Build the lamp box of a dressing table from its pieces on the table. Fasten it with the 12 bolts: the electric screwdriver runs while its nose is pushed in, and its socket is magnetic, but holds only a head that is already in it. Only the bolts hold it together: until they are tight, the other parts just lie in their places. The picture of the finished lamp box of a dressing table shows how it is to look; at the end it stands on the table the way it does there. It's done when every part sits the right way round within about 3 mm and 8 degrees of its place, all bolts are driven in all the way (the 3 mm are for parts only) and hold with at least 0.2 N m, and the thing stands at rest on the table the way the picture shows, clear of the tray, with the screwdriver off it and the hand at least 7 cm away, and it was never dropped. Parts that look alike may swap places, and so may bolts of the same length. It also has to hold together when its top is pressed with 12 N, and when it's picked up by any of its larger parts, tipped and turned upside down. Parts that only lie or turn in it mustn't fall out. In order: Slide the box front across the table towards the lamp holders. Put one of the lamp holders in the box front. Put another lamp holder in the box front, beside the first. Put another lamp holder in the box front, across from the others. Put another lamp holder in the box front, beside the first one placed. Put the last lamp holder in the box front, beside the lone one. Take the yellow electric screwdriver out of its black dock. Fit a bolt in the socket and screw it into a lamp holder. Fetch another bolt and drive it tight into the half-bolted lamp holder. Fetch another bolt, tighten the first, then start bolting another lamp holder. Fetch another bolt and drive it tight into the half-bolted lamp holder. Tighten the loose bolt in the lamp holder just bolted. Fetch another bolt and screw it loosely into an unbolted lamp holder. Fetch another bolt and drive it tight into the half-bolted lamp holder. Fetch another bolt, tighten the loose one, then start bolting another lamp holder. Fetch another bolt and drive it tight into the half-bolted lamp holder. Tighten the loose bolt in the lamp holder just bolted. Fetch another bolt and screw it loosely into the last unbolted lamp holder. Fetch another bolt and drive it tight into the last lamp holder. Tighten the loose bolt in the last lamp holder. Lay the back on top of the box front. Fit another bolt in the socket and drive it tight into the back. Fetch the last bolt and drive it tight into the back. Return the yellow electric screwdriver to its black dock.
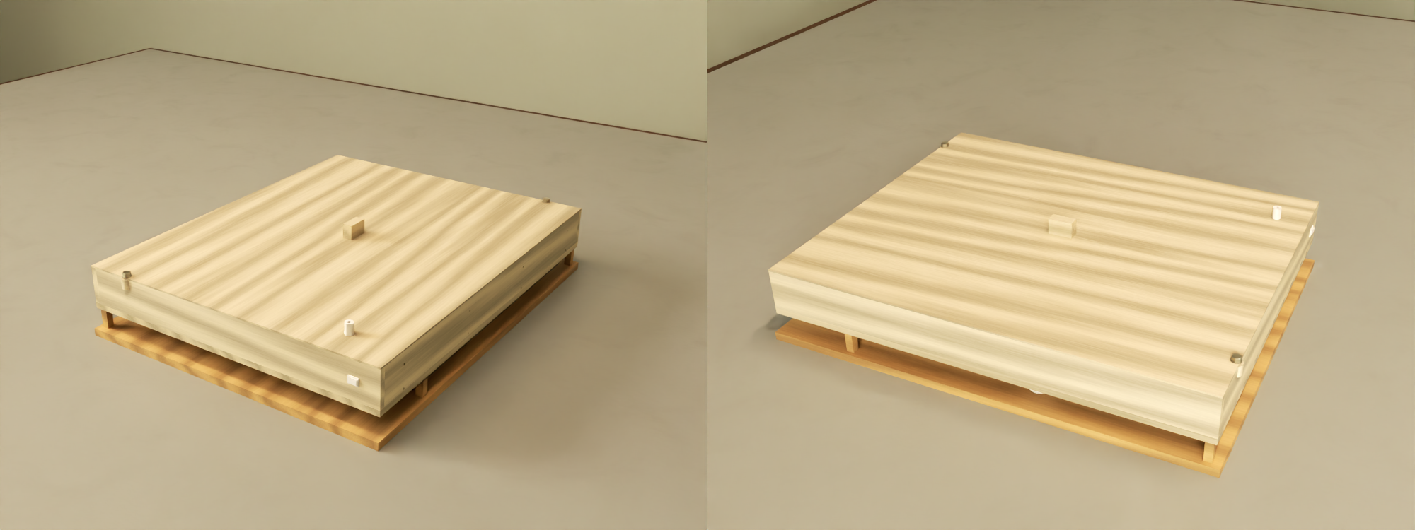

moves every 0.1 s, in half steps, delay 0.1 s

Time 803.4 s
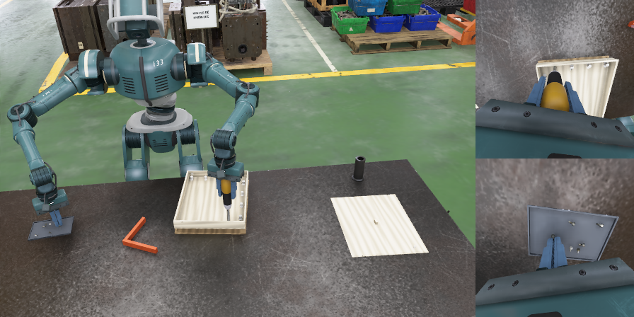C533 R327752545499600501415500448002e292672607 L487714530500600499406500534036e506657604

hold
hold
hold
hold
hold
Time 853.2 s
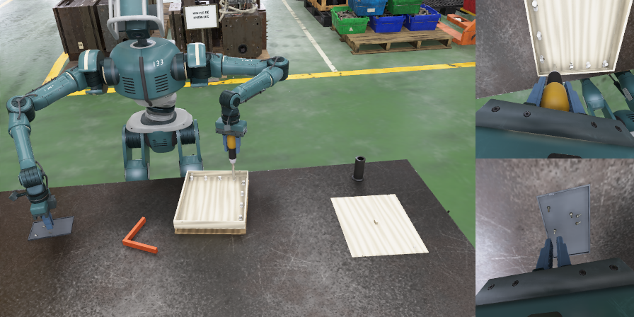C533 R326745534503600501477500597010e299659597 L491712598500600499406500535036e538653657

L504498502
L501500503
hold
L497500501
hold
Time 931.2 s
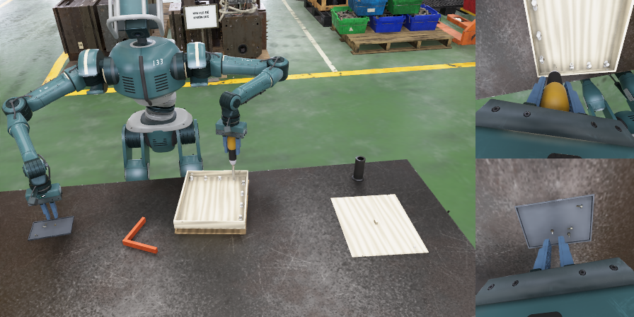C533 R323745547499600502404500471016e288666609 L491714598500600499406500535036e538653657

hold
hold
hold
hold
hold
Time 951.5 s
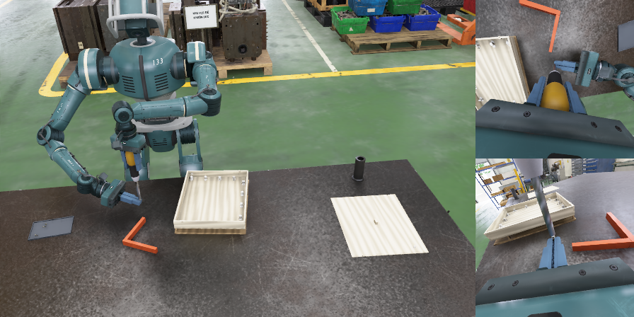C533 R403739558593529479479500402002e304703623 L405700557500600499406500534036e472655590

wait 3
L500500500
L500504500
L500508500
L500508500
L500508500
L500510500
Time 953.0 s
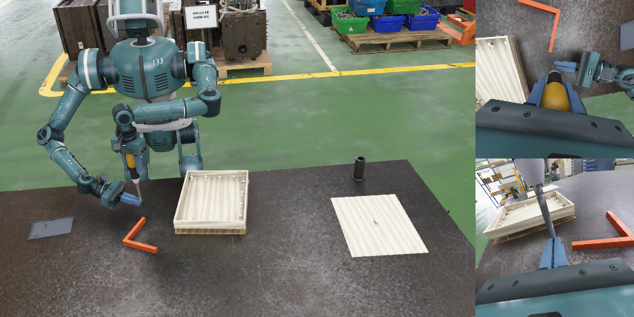C533 R403739558593530479478500402002e304703623 L404703557500600499406500534036e472656590

hold
hold
hold
hold
hold
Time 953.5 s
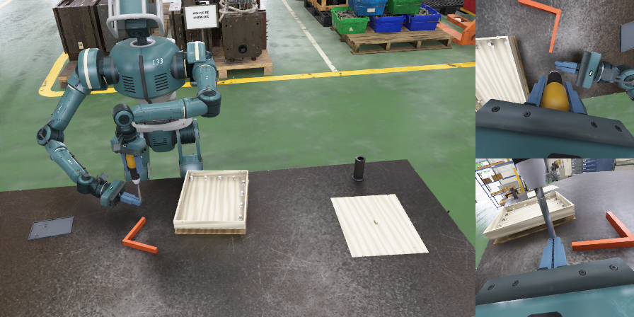C533 R403739558593530479478499402001e304703623 L405703557501600499406501534036e471656590

hold
hold
Le504492500
hold
hold
L499504502
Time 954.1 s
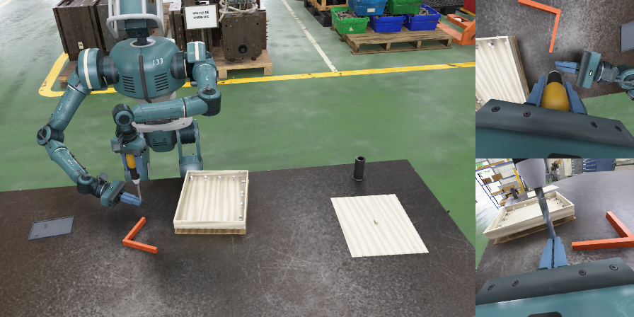C533 R403739558593530479479500402002e304703623 L405703557501600499406501534036e472655590

L499502502
L500500500
L500498500
L497496501
L497498501
hold
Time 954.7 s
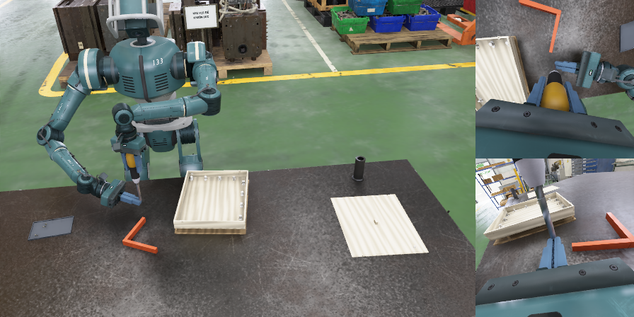C533 R403739558593529479479499402002e304703623 L405702557501600499406501534036e472654590

hold
hold
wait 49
R500500500500500500514
R500500500500500500508
hold
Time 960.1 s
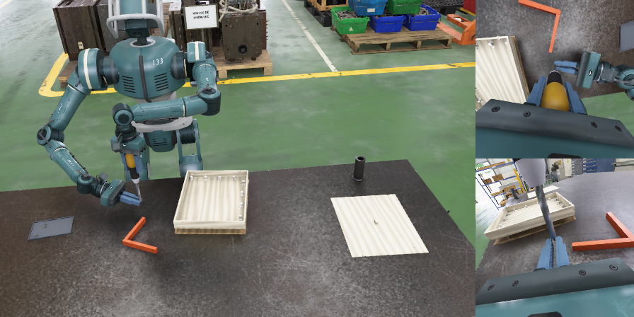C533 R403739558593529479479500402012e304703623 L404702557500600499406501534036e471654590

hold
R500500500
hold
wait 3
L500496500
R497500501 L502494501
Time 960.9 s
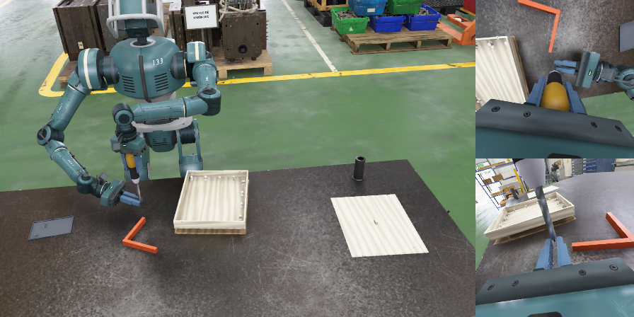C533 R403739558593529479479500402010e304703623 L404703557500600499406500534036e472655590

R487496504 L504484502
R469492508502500501500 L511476506
R440492507512502508500 L532476512
R417496504522506518500 L558484519
R405502496532510530500 L579490525
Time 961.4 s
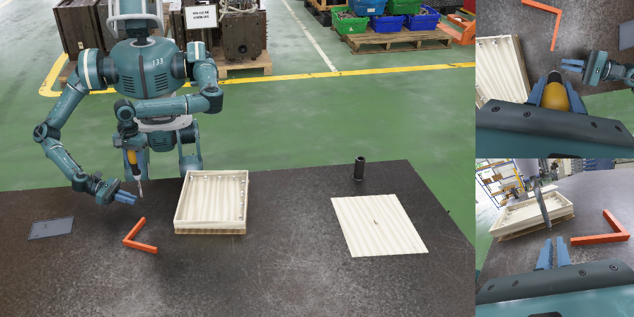C533 R396738559592532480478503403010e299699624 L408699558500600499406501534036e475653590

R398510492541516537500 L592494532
R392516487546522542500 L598496533
R388520485545524544500 L601498535
R386518481542528544500 L599498535
R382514479538530544500 L596500536
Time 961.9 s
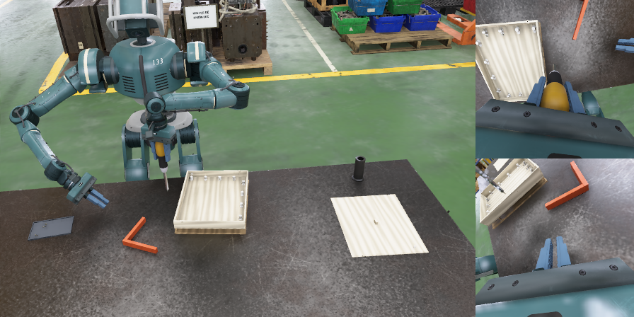C533 R368740556572568485458526413010e285678620 L432697566500600498406500534036e499654599

R381510481534532547500e492454485 L595502534
R381508486531536548500 L596502532
R382506488530538547500 L597500530
R385508492527538548500 L599498531
R392508491521536547500 L598498533
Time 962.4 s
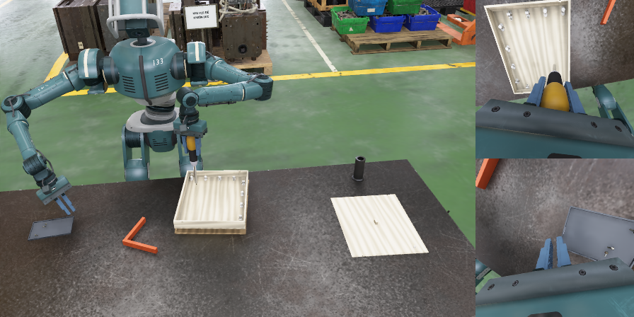C533 R336743551532594494422523441010e283667617 L458698576500600498406500534036e520654617

R404506491516534542500 L598498533
R431504494509524530500 L598496533
R463502494504514518500 L596496532
R484502496502506510500 L592502532
L583508532
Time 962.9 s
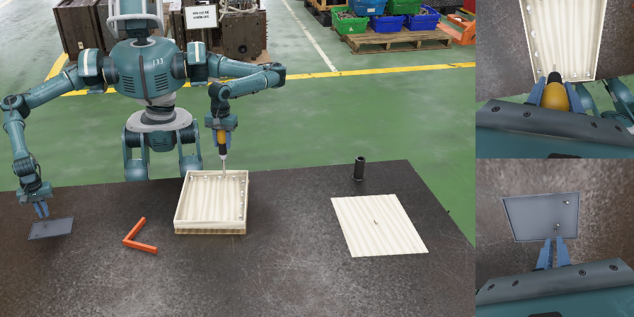C533 R314744549500600502406501466010e285665614 L485698585500600499406500534036e534652642

L563518526
L542524515
L521522507
L506516501
L500508500
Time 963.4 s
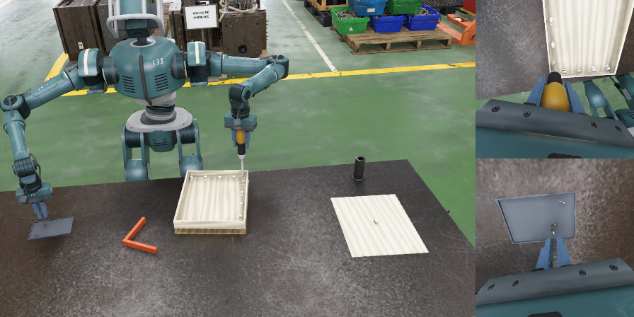C533 R314744548498600502406499466010e285665613 L500703590500600499406500534036e538651656

hold
hold
hold
hold
hold
hold
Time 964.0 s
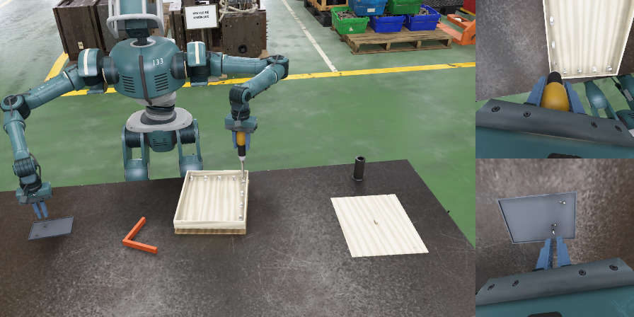C533 R314744548499600502406499466010e285665613 L500704590500600499406500534036e538651656

hold
hold
hold
hold
hold
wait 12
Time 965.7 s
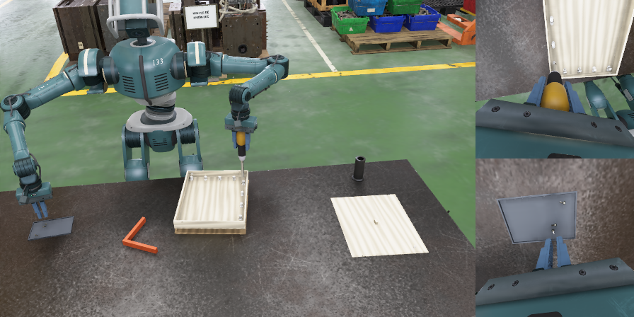C533 R314744548499600502406499466010e285665613 L500704590500600499406500534036e538651656

L500502500
L501506498
L503508499
L501508498
L501508498
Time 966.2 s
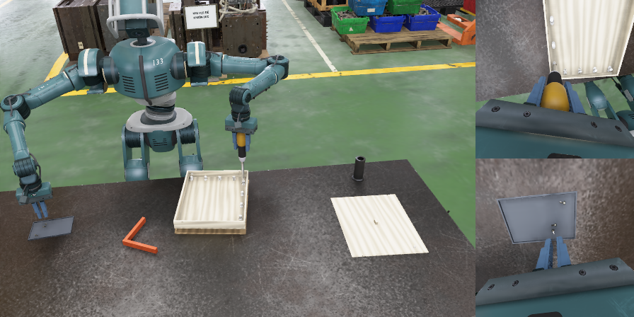C533 R314744548499600502406499466010e285665613 L500706590500600499406500534036e538652656

L500508500
L499508502
L499508502
L500506500
L499506497
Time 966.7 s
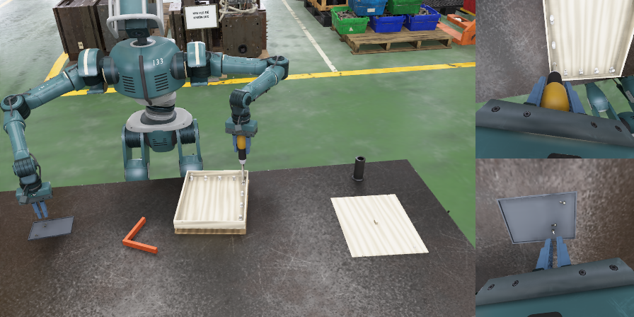C533 R314744548499600502406499466010e285665613 L500708590500600499406500534036e538652656

L499506497
L498506499
L500502500
hold
L503498499
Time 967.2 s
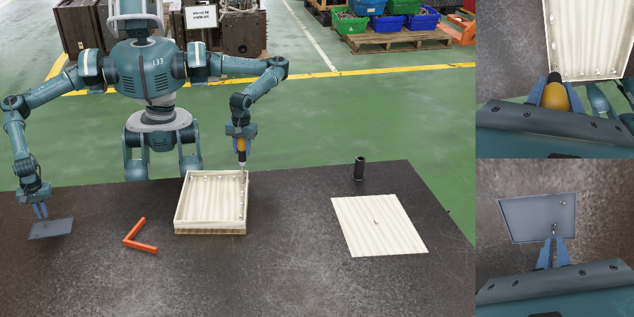C533 R314744548499600502406499466010e285665613 L500710590500600499406500534036e538652656

L504498500
hold
L499498502
hold
L496498503
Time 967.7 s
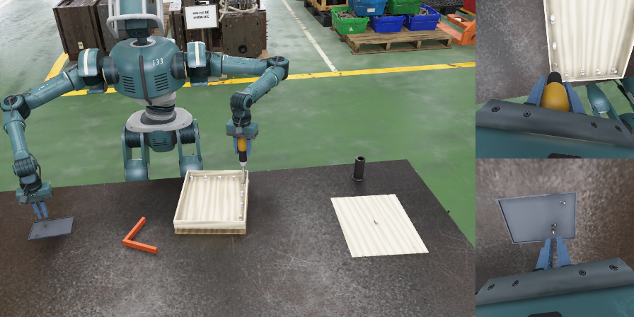C533 R314744548499600502406499466010e285665613 L501710590500600499406500534036e538652656

hold
L497500501
L499500497
hold
L501500498
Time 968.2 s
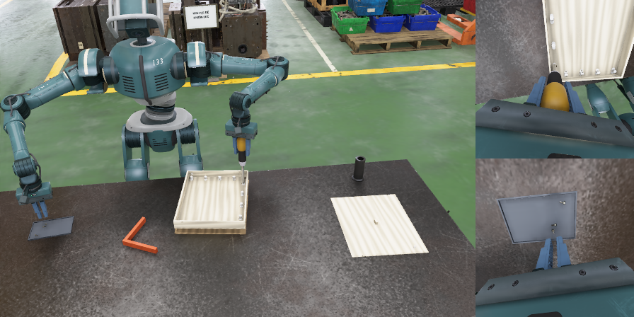C533 R314744548499600502406499466010e285665613 L500710590500600499406500534036e538653656

L503500499
hold
L501498503
hold
L497498501
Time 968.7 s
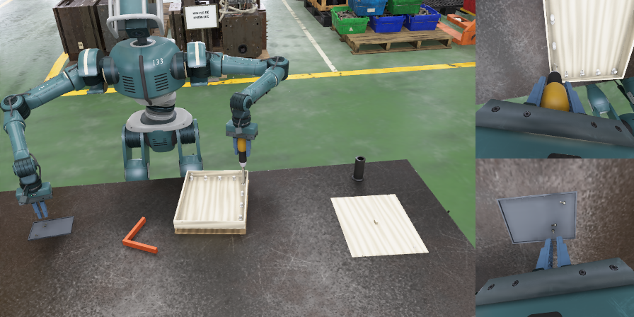C533 R314744548499600502406499466010e285665613 L501711590500600499406500534036e538653656

hold
hold
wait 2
L500500500
hold
hold
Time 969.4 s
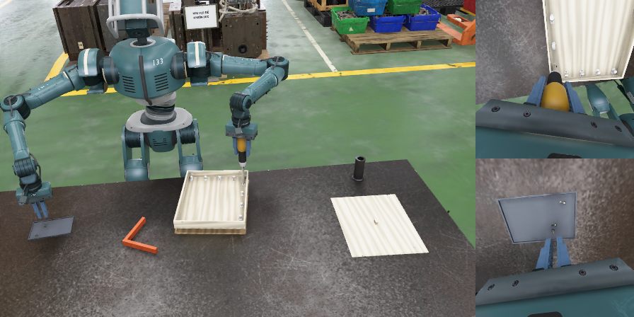C533 R314744548499600502406499466010e285665613 L500711590500600499406500534036e538653656

L498498499
L497500501
L497502501
L499504502
L500506500
hold
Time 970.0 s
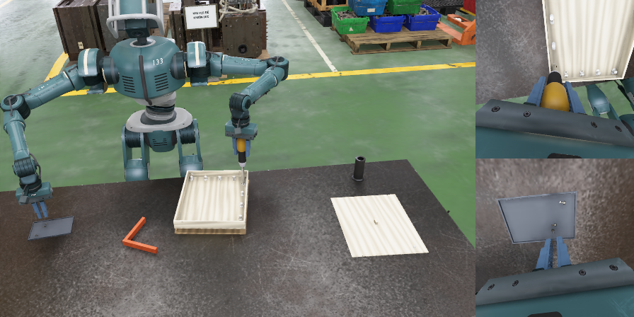C533 R314744548499600502406499466010e285665613 L500711590500600498406501534036e538653656

L500498500
hold
hold
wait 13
L499498497
hold
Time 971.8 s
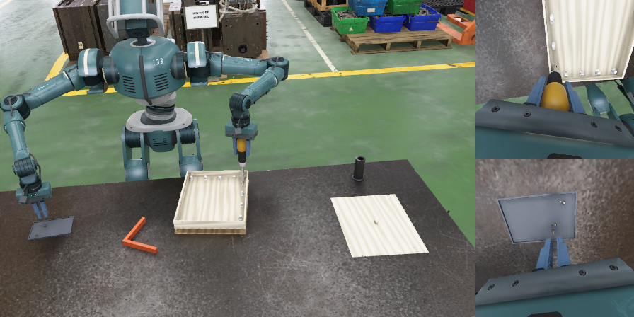C533 R314744548499600502406499466010e285665613 L500711590500600499406501534036e538653656

L499498497
L501498498
L502498501
L501498503
L498500504
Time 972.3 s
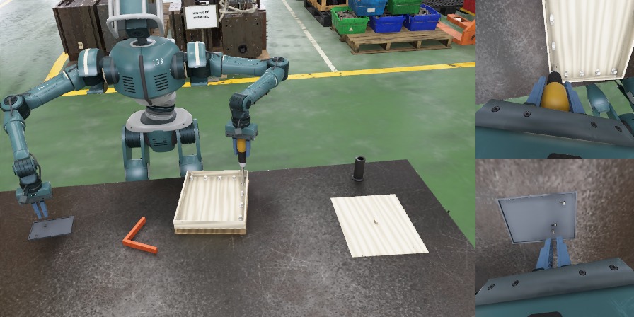C533 R314744548499600502406499466010e285665613 L500711589500600499406500534036e537653655

L495500502
L496498500
L496498498
L499498497
L501498498
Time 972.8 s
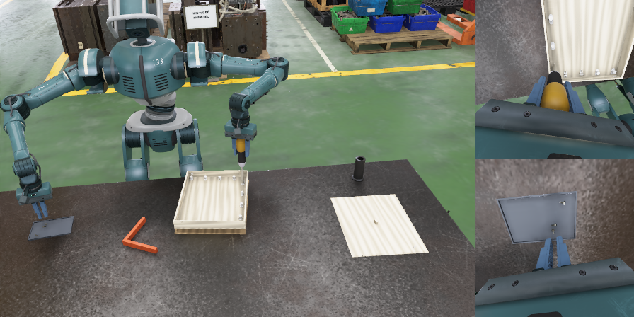C533 R314744548499600502406499466010e285665613 L499711590500600499406500534036e537653655

L503498499
hold
hold
L499496502
L498496504
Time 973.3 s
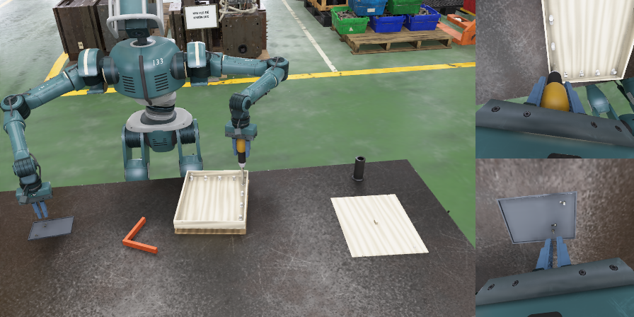C533 R314744548499600502406499466010e285665613 L500711589500600499406500534036e537653655

hold
L498500499
hold
L501504498
L500506500
